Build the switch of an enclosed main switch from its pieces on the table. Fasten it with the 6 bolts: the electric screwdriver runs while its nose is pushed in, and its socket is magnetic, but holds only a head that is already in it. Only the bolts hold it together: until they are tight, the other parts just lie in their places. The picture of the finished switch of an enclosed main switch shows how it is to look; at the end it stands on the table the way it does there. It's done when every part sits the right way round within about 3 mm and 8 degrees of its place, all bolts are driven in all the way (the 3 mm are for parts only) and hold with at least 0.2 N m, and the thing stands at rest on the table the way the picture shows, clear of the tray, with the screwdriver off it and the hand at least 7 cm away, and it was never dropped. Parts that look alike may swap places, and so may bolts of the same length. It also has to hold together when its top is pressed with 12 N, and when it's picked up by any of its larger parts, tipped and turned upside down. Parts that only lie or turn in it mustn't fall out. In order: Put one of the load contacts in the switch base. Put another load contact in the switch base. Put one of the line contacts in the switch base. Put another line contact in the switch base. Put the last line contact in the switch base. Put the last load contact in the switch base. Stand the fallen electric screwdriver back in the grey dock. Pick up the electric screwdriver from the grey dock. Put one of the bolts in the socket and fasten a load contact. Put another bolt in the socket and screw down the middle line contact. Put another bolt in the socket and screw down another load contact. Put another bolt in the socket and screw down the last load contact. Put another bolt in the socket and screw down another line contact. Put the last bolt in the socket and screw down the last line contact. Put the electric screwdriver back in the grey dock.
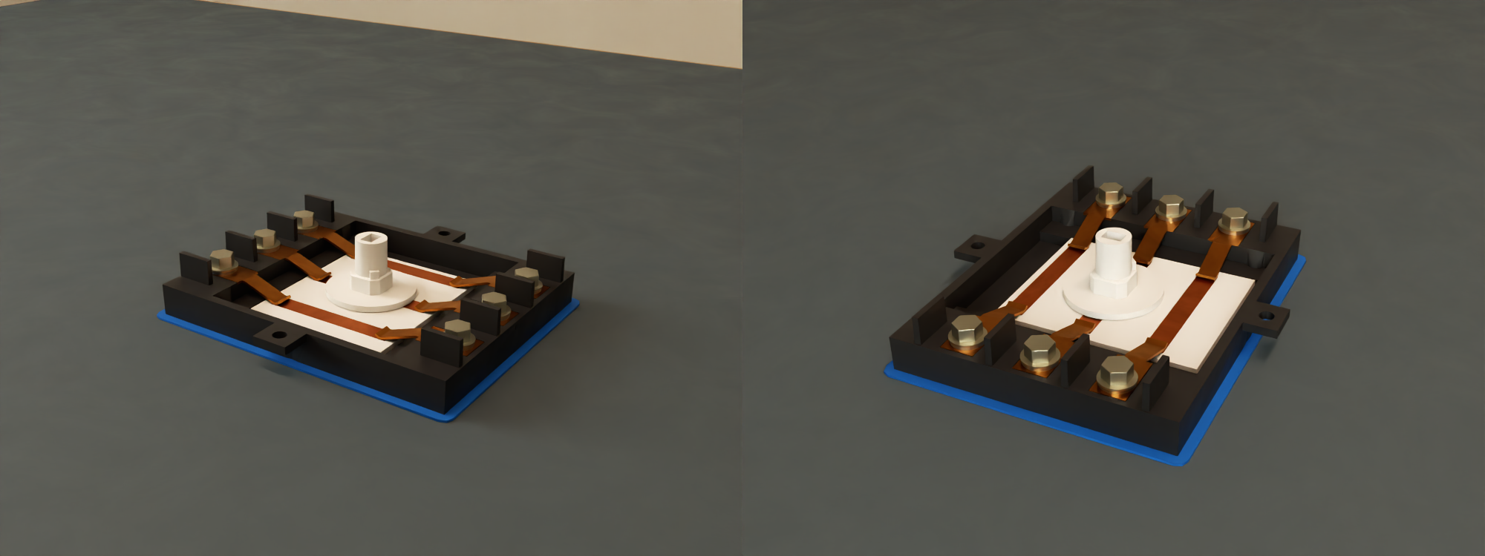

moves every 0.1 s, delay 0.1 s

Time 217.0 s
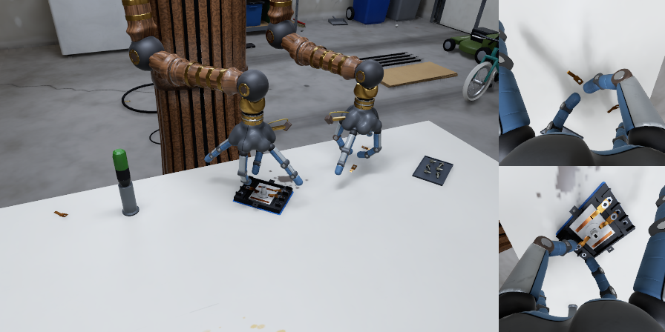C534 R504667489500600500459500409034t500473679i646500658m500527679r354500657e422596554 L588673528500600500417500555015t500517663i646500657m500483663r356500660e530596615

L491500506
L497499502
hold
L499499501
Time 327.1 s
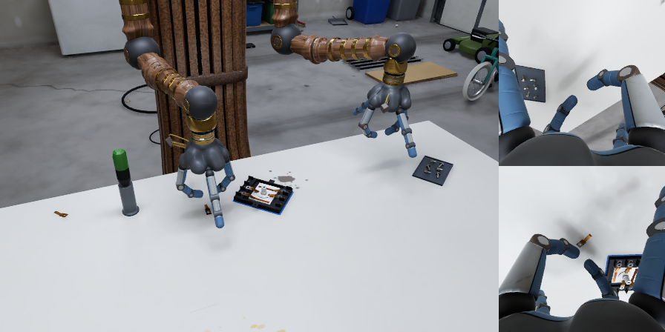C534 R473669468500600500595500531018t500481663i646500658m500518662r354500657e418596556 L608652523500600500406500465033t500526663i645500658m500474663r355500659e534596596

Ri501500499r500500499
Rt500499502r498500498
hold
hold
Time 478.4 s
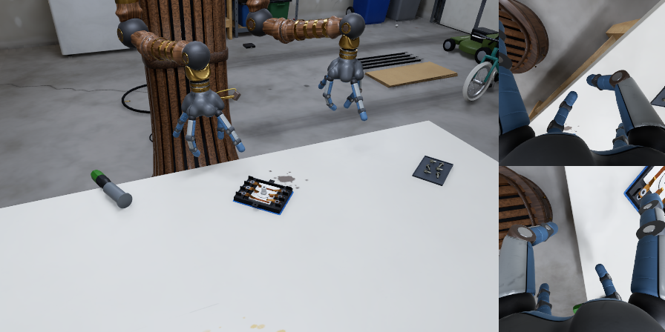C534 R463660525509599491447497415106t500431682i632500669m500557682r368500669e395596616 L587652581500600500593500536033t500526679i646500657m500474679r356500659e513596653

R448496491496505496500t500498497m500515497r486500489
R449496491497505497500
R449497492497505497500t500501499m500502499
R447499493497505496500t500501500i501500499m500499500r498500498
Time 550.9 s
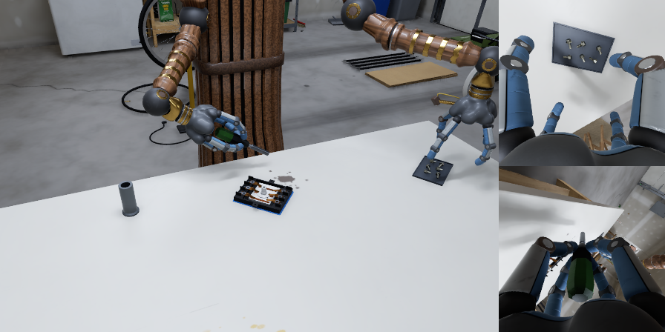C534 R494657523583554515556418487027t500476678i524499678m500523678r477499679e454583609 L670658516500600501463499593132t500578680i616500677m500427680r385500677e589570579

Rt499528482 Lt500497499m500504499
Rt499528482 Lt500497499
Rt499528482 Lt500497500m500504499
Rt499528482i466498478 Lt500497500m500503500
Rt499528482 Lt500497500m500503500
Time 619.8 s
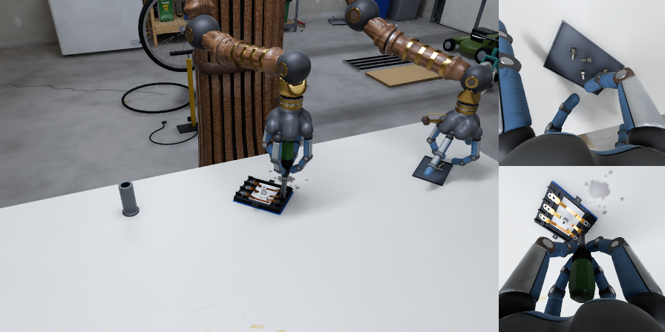C534 R528650478499600498584500445027t500476678i524499678m500523678r478499679e466582563 L666673519500600500433500575020t500520663i644500659m500480663r354500657e595574590

Rt497526484
Rt497526484
Rt497526484
Rt497526484i467501480m497463474r540498471
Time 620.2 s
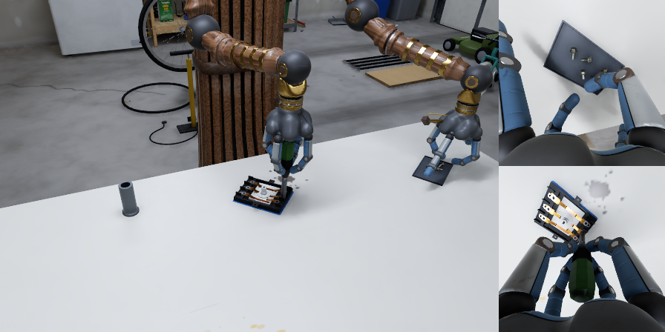C534 R528651478499600498584500446027t500476678i526497678m504523678r479501678e465582563 L666673519500600500433500575020t500520663i644500659m500480663r354500657e595574590

Rt497526484i466505479m492463474r539495471
Rt497526484r536495475
Rt497526484r534495476
Rt497526484r535495476
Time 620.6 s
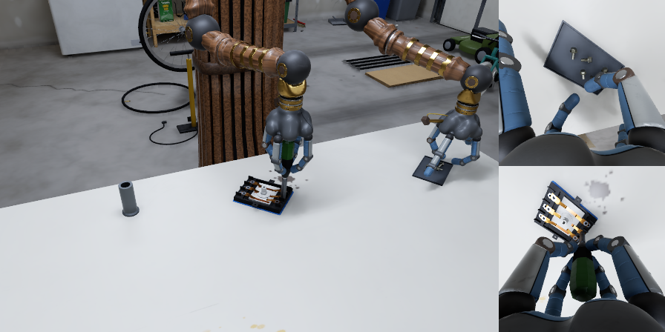C534 R528651478499600498584500446027t500476678i526498678m503523678r479501678e466582563 L666673519500600500433500575020t500520663i644500659m500480663r354500657e595574590

Rt497526484
Rt497526484
Rt497526484
Rt497526484
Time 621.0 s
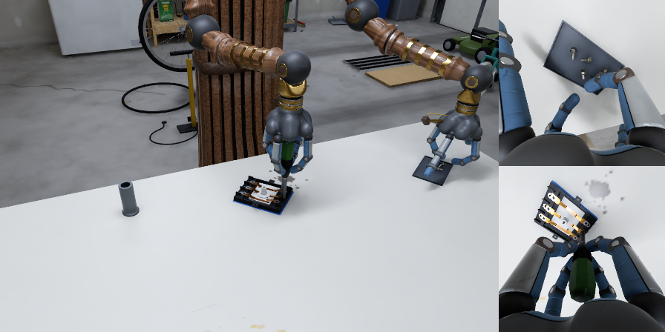C534 R528651478499600498584500445027t500476678i525499678m501523678r479500678e466582563 L666673519500600500433500575020t500520663i644500659m500480663r354500657e595574590

Rt497526484
Rt497526484
Rt497526484
Rt498526484i467503480r536496475
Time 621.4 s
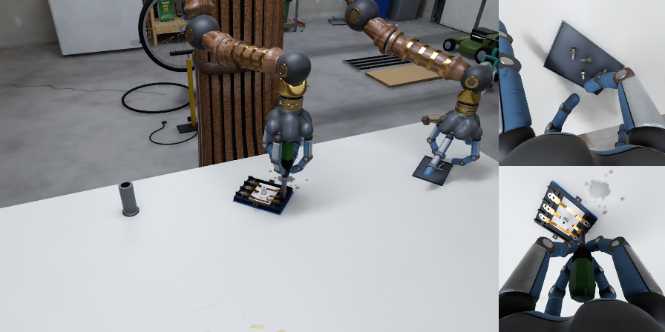C534 R528651478499600498584500445027t500476678i525499678m501523678r479500679e466582563 L666673519500600500433500575020t500520663i644500659m500480663r354500657e595574590

Rt498526484
Rt498526484
Rt498526484m496463474
R499504501t498526484
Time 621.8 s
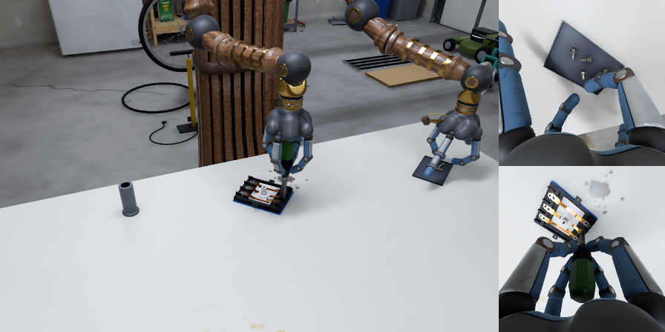C534 R528651478499600498584500445027t500476678i525499678m500523678r478499679e466582563 L666673519500600500433500575020t500520663i644500659m500480663r354500657e595574590

R499503501t498526484
R499500502t498526484
R499497502t498526484i468501480
R499495501t497526484
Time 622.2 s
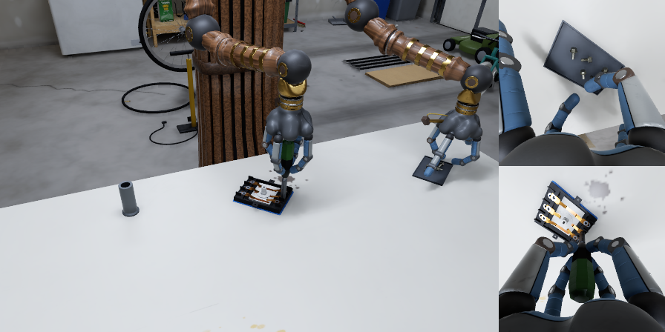C534 R528650478499600498584500445027t500476678i524500678m499523678r478499679e465582563 L666673519500600500433500575020t500520663i644500659m500480663r354500657e595574590

R499494501t497526484
R499488501t497526484m498463474r537498475
R499481501t497526484
R498477504501499497500t497526484
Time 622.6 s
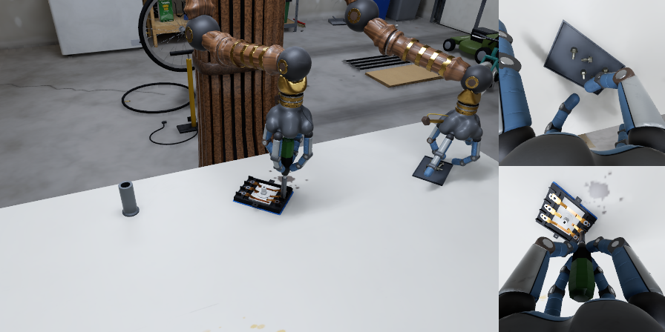C534 R528646478499600498584500445027t500476678i524500678m499523678r478499679e465582563 L666673519500600500433500575020t500520663i644500659m500480663r354500657e595574591

R498474508502496493500t497526484
R496477515502493488500t497526484i468500480r538498474
R495482522503491483500t497526484
R494490527502489479500t497527484
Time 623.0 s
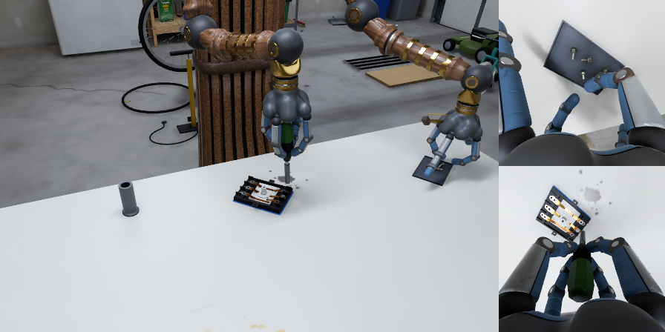C534 R528637483513599501587489452027t500476678i524500678m499523678r478499679e461584571 L666673519500600500433500575020t500520663i644500659m500480663r354500657e595574591

R494498529501488476500t497527484
R494506530501488475500t497527483m499463474
R494512529500489475500t497527483r538499474
R494519529498489476500t497527483
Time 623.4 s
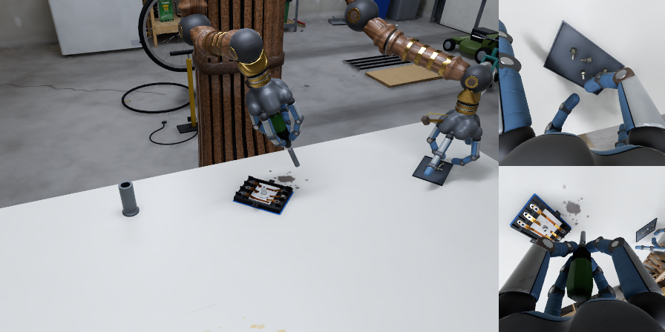C534 R527636496547588508585458468027t500476678i524500678m499523678r478498679e455585590 L666673519500600500433500575020t500520663i644500659m500480663r354500657e595574591

R494525528497490475500t497527483i468499480
R493530527497492476500t497527483r538500473e500498523
R492534525496493478500t497527483
R493532520496495482500t497527483m500464475
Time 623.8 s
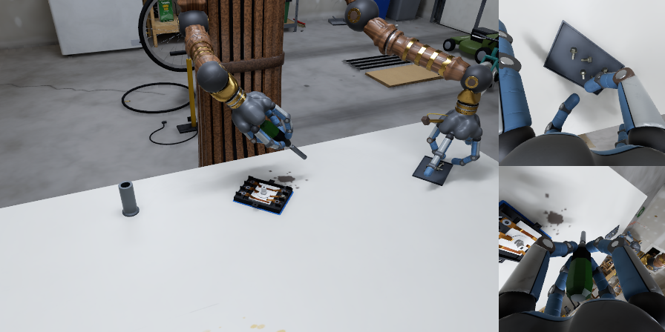C534 R525648508574566513567428482027t500476678i524500678m499522678r478498679e454584601 L666673519500600500433500575020t500520663i644500659m500480663r354500657e595574590

R495524514498497487500t497527483
R497514508499498493500t497527483r539500473
Rt497527483r539500472
R499500502t497527483
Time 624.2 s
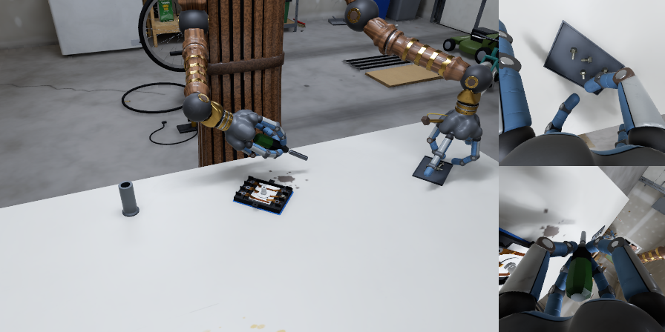C534 R524656513584553515554417487027t500476678i524499678m499522678r478498679e454584601 L666673519500600500433500575020t500520663i644500659m500480663r354500657e595574590

Rt497527483r539500473
Rt497527483
Rt497527483i468499480
Rt497527483
